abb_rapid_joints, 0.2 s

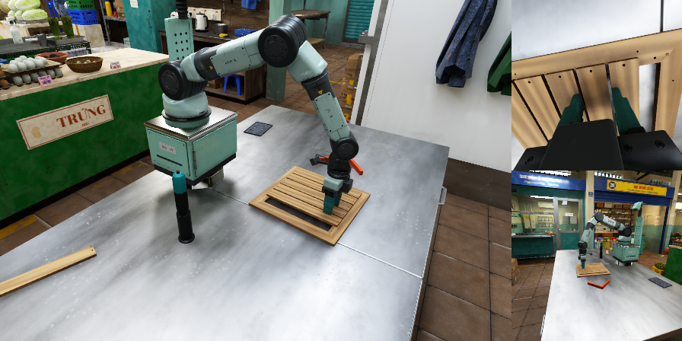R joints -1 61 14 92 -24 30 32, 513 64 38, 0 0 -100, -6 -100 0, 46. Camera 711 -725 649, -45 72 -53, 84 54 2
MoveAbsJ [-0.9,61.2,13.6,91.6,-23.8,30.0,32.2], vmax, fine, tool0;
g_MoveTo 45.9;

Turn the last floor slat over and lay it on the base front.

MoveAbsJ [-0.8,60.0,13.7,92.2,-23.2,30.7,32.8], vmax, fine, tool0;
